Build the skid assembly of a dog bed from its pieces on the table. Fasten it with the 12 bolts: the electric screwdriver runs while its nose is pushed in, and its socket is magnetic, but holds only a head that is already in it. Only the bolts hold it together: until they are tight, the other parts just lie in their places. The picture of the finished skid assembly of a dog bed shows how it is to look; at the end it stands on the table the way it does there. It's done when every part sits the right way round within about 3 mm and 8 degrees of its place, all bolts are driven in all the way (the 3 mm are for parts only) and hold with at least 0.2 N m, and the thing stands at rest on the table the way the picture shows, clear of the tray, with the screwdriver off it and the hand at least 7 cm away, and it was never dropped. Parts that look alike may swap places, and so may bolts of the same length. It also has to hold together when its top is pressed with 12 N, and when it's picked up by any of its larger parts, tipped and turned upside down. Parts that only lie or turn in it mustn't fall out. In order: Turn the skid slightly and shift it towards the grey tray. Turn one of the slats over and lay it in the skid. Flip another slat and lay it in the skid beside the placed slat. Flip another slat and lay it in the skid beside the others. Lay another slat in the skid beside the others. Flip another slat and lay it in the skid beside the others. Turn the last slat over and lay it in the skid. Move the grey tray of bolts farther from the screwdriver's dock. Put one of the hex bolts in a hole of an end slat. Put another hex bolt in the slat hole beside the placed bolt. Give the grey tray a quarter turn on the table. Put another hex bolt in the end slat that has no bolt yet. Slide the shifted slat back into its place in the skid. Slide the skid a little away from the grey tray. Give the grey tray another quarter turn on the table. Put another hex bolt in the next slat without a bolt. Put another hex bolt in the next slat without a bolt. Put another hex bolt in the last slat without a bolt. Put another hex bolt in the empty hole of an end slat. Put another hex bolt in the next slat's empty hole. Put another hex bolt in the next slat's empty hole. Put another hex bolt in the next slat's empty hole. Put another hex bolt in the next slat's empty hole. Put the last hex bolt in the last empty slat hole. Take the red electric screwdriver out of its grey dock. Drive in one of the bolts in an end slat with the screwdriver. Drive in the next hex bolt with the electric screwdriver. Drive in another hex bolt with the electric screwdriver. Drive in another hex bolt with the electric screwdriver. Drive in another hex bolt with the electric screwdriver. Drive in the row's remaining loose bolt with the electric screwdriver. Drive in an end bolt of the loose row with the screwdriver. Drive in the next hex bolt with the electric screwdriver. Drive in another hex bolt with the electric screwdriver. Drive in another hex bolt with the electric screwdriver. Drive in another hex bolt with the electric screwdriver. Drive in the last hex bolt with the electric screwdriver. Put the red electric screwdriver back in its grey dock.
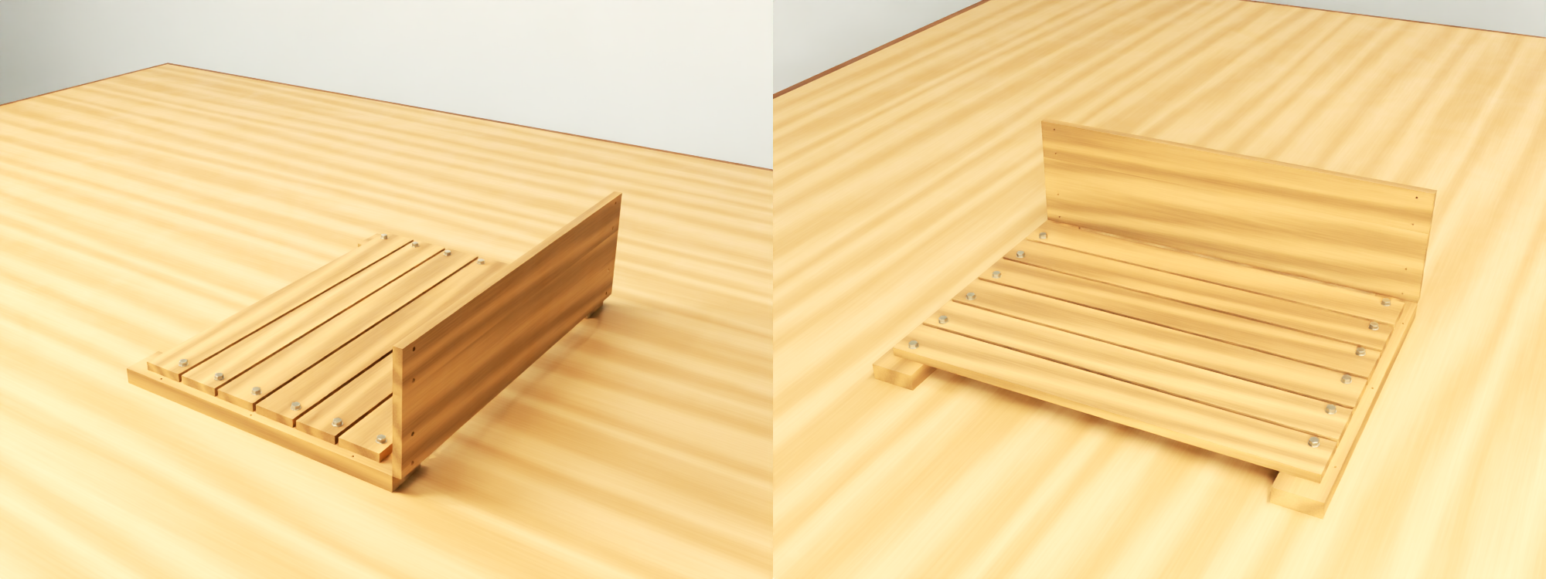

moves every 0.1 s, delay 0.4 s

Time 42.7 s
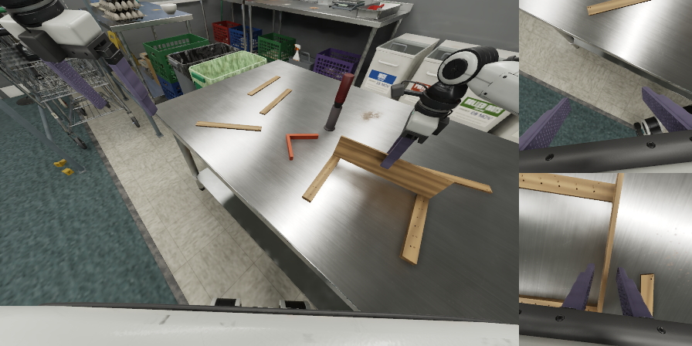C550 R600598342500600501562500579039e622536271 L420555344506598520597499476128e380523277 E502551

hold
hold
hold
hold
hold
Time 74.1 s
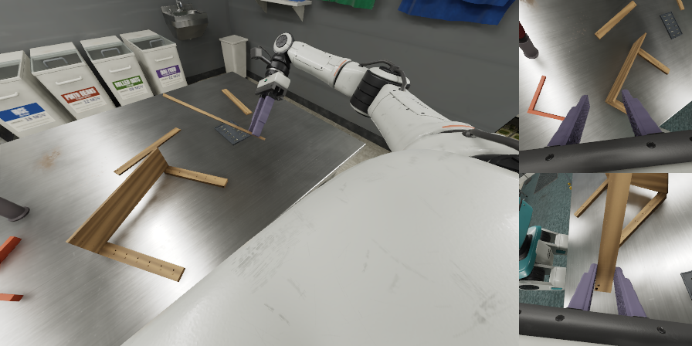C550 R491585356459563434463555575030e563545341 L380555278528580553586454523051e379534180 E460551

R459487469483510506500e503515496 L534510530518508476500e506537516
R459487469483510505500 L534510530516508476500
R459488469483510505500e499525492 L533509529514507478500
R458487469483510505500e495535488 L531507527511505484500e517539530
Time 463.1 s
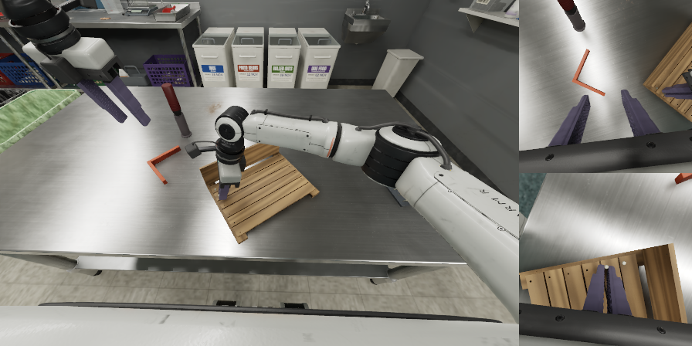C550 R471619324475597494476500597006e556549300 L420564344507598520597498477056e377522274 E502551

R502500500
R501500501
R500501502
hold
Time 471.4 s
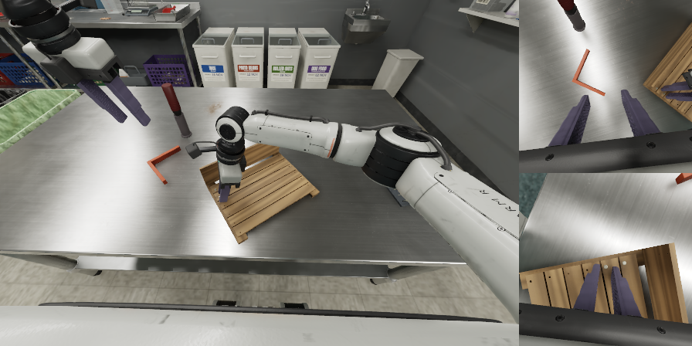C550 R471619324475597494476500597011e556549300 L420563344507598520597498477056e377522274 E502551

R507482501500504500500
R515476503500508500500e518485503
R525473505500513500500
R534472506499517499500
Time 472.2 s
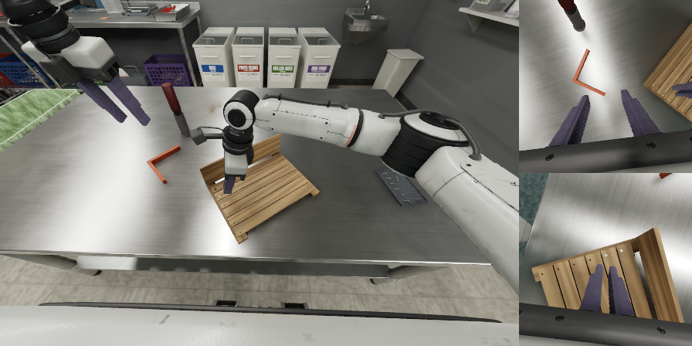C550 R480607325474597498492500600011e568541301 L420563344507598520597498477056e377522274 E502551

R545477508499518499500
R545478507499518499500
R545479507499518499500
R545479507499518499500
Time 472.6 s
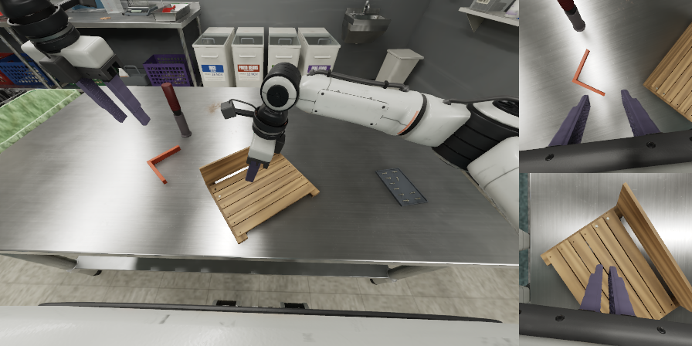C550 R499596328476597506522499598011e586536297 L420563344507598520597498477056e377522274 E502551

R545479506499518499500
R546479506499518499500e526487481
R546479507499518499500 Le501502501
R546479507499518499500
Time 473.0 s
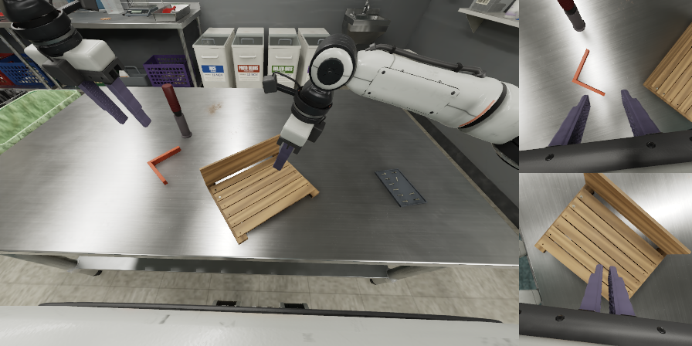C550 R519587331479597512549500587011e600532291 L420564344507598520597498477056e377522274 E502551

R547479507500518499500
R547482507499518499500
R547483507499519499500
R548484507499519499500
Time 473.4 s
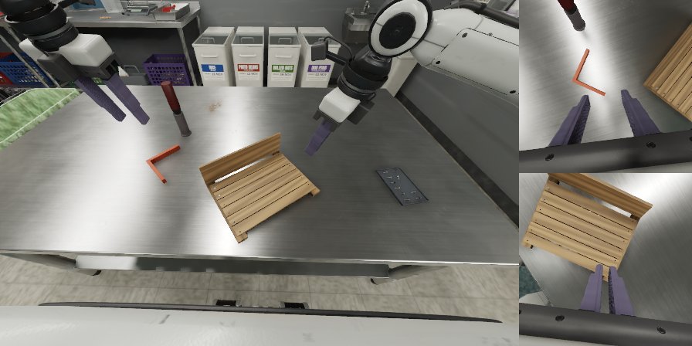C550 R539576334484597516571500570011e611525282 L420563344507598520597498477056e377521274 E502551

R549484506500519499500
R547487505500519499500
R543492505499517500500
R536497505499514500500
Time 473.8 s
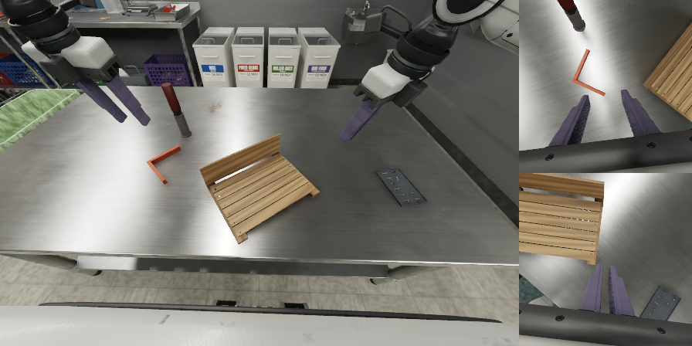C550 R560568336489598519588500547011e619524274 L420563344507598520597498477056e377522274 E502551

R526501504500510499500
R516502502500505499500
hold
hold
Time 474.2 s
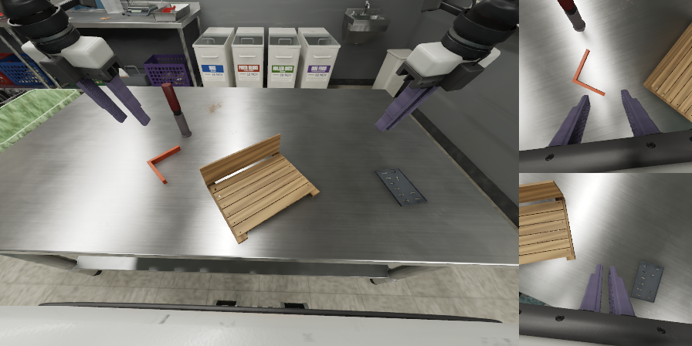C550 R580563339494598520598501522011e623524268 L420563344507598520597498477056e377522274 E502551

hold
hold
R500500500
hold
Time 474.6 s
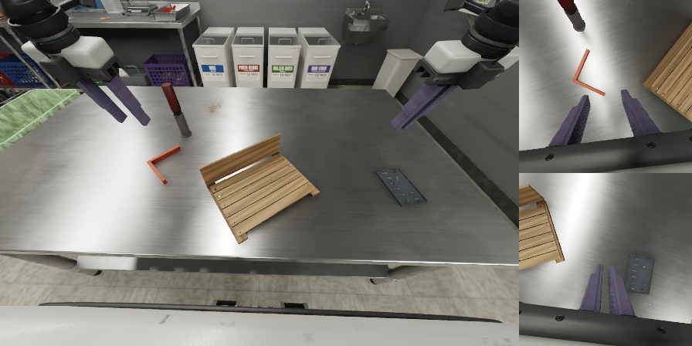C550 R586564339496598520599500515011e624524267 L419563344507598520597498477056e377522274 E502551

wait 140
R501500500500501500540
R506501500499500500540
R512503499498500500540
R519509498496500499540
R525517498495500499540e504502494
R530527498495500499540
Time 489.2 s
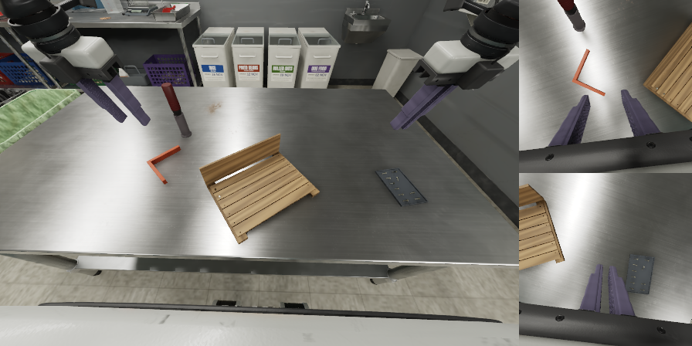C550 R586564339497598520599500515011e624524267 L420563344507598520597498477056e377522274 E502551

R532533498496499499538
R530537497496499499500
R529538498496500499500
R528538498496500499500
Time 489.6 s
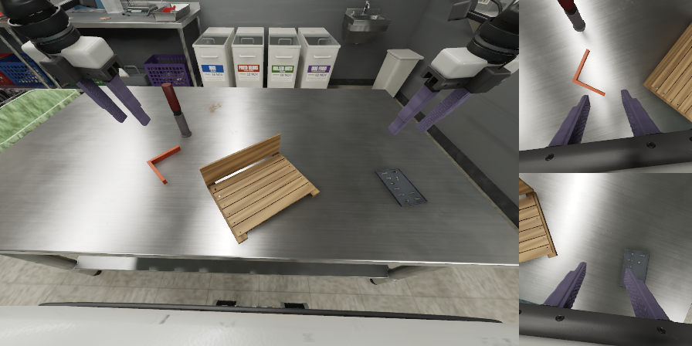C550 R595569339498599514599500515088e626526265 L420563344507598520597498477056e377522274 E502551

R527538498496500499500
R525540498496500499500
R522540498497500499500
R518537498498500499500e499507501
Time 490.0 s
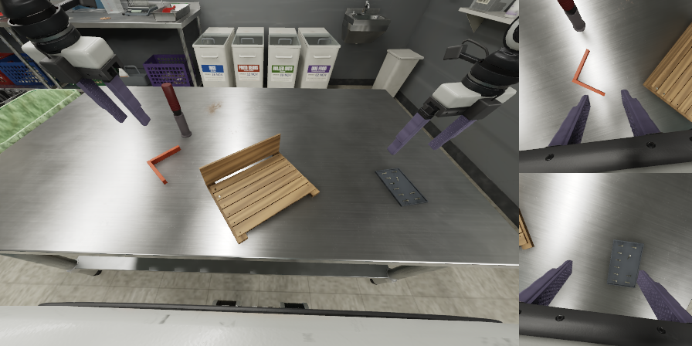C550 R609586337498600507599500516116e628531262 L420563344507598520597498477056e377522274 E502551

R514531498498500499500 Le500500500
R508522499e499505501
R504515500
R502504501
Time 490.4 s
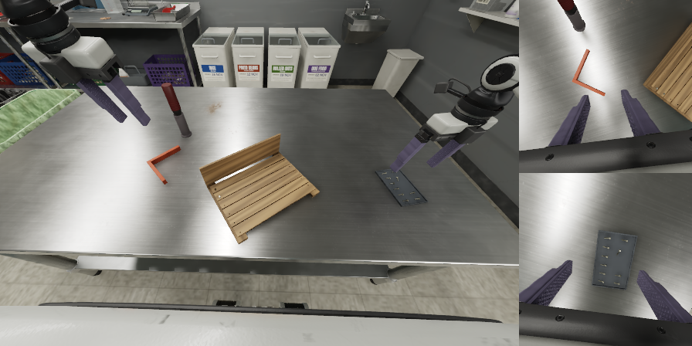C550 R619604336499600501599501516116e627536262 L420564344507598520597498477056e377521273 E502551

R501502499
hold
hold
hold
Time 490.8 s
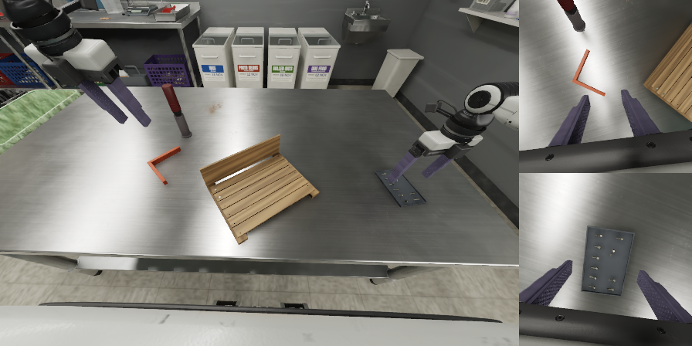C550 R623613336500600500599500516116e627539263 L420564344507598520597498477056e377522274 E502551

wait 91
R500502500
R500506500
R500512500
R500517500
R500519499
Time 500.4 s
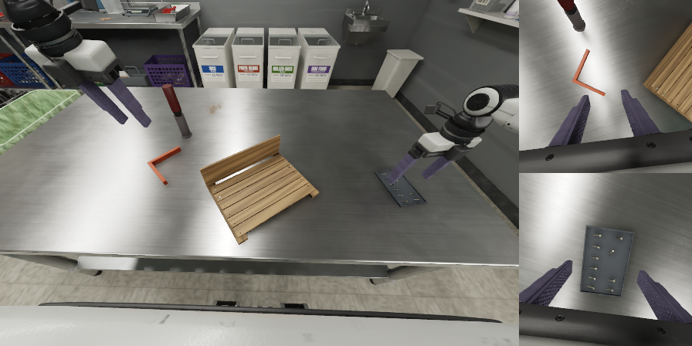C550 R623613336500600500599500516116e627539263 L420564344507598520597498477056e377522274 E502551

R500518499
R500515500
R499511500
R499506500
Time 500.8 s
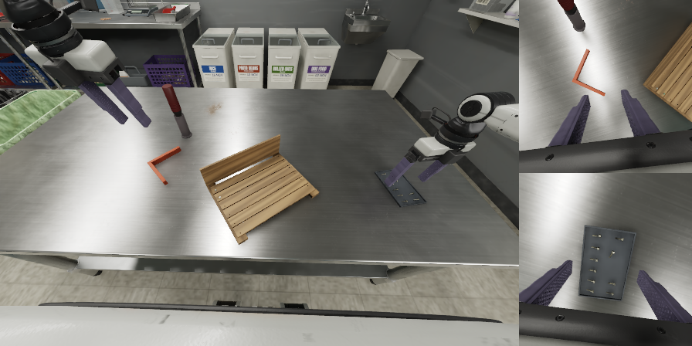C550 R623619336500600500599500516116e626541263 L420564344507598520597498477056e377522274 E502551

hold
R500501500
R500501500500500500460
R500501500500500500460
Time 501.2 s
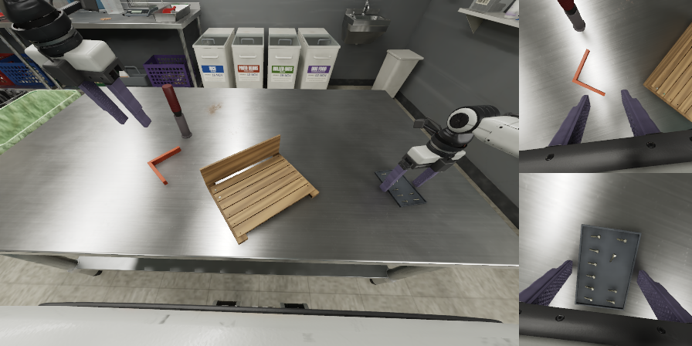C550 R623625336500600500599500516116e626543263 L420564344507598520597498477056e377522274 E502551

R500501500500500500460
R500501500500500500460
R500501500500500500460
R500501500500500500490
R500501500500500500490
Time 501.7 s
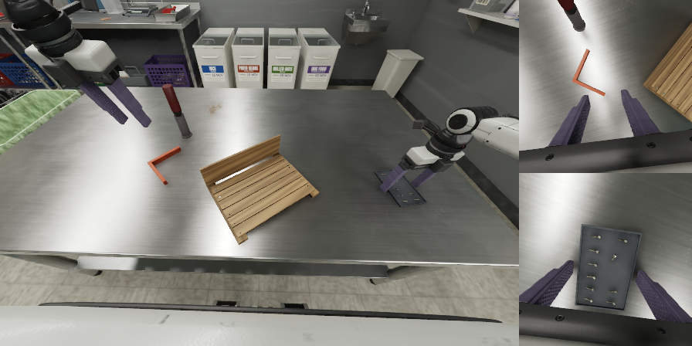C550 R623625336500600500599500516095e626543263 L420564344507598520597498477056e377522274 E502551

R500501500500500500490
hold
hold
hold
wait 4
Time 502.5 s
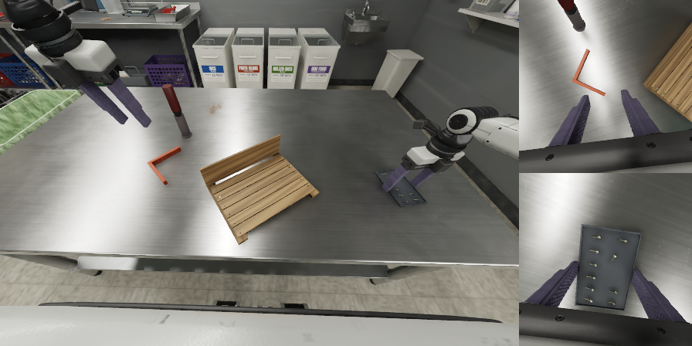C550 R623625336500600500599500516096e626543263 L420564344507598520597498477056e377522274 E502551

hold
hold
hold
hold
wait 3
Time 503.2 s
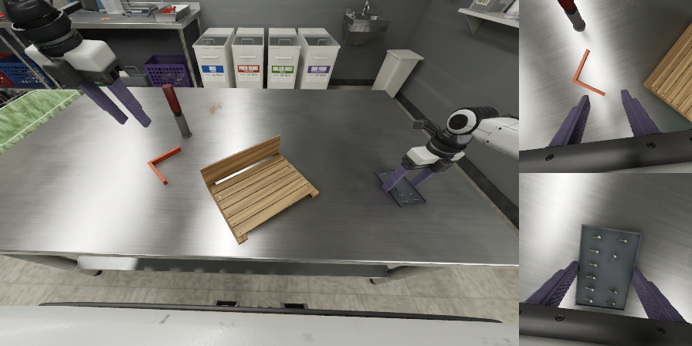C550 R623625336500600500599500516096e626543263 L420564344507598520597498477056e377522274 E502551

hold
hold
hold
hold
hold
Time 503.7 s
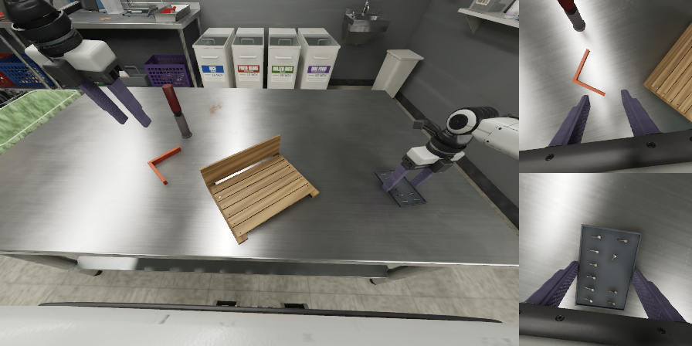C550 R623625336500600500599500516096e626543263 L420564344507598520597498477056e377522274 E502551

hold
hold
R500499500
R500497500
R500492500
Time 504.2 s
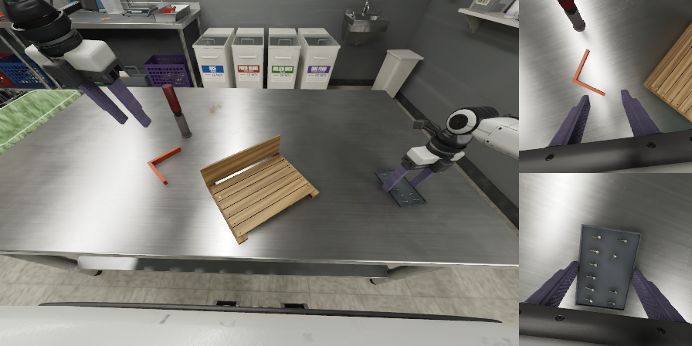C550 R623625336500600500599500516096e626543263 L420564344507598520597498477056e377522274 E502551

R500487500499498500500
R499484501500494500500
R499482501501489500500
R500485500501484500500
R500489500500479500500
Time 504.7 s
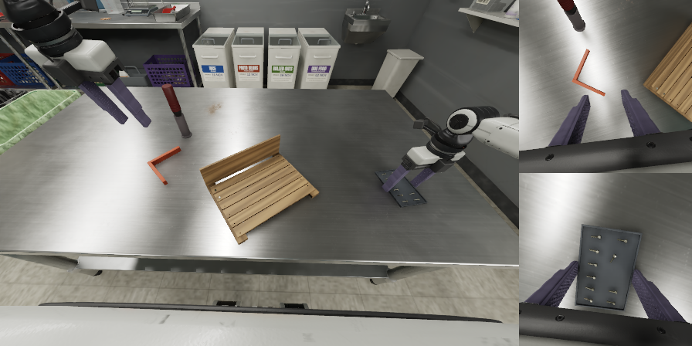C550 R623624335500600500599500517096e626542263 L419564344507598520597498477056e377522273 E502551

R500493500500476500500
R500494501500476500500
R500496500500476500500e500496501
R500497500500475500500
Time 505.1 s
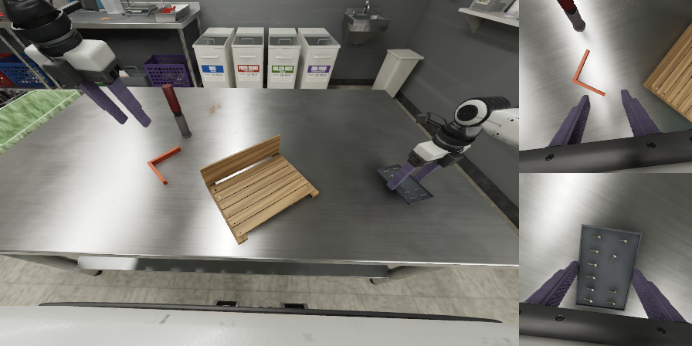C550 R623619335500600500593500536096e627541262 L419564344507598520597498477056e377522273 E502551

R500496500501475500500
R500497500501475500500
R500497500500475500500
R500497500500475500500
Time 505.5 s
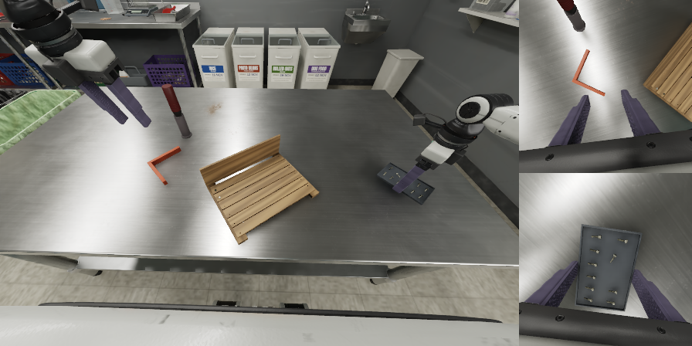C550 R623618336500600499573501569096e627540263 L419564344507598520597498477056e377522273 E502551

R499498500500475499500
R500498500500475499500
R500499500500476500500
R500501499500477500500e500498500
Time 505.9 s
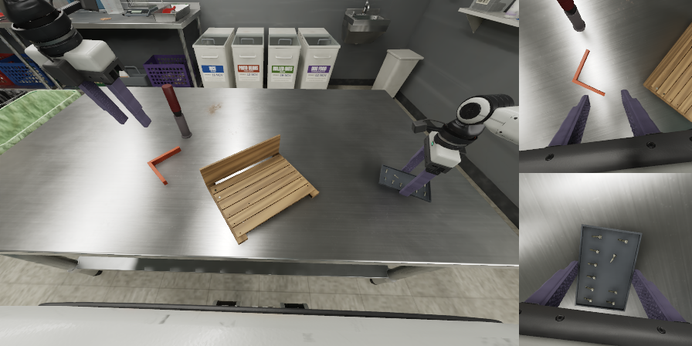C550 R624618336499600500540500591096e627541262 L419564344507598520597498477056e377522273 E502551

R500503499500481500500
R499505500500487500500
R499506500500493500500
R499506500501496500500
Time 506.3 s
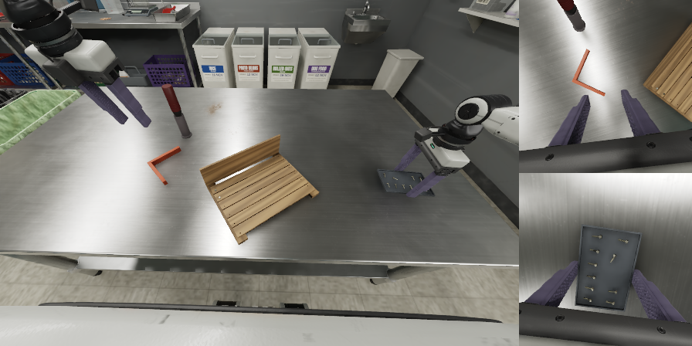C550 R624619337500600500503500600096e627541262 L419565344507598520597498477056e377522273 E502551

R500505500
R500504499
R500502500
R500500500
